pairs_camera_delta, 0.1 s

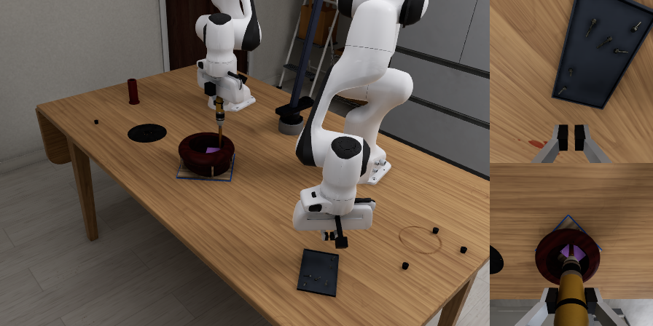R -82 -197 1500, -3 85 52, 66 41 -63, 30. L 223 192 1192, -3 82 57, -100 1 -7, 7. Camera 859, 3 -85 -53

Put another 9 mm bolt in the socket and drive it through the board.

R: position x=+0 y=+1 z=+1 rotation rx=-0.1 ry=-0.2 rz=+0.3 grip=-30 | L: grip=+1
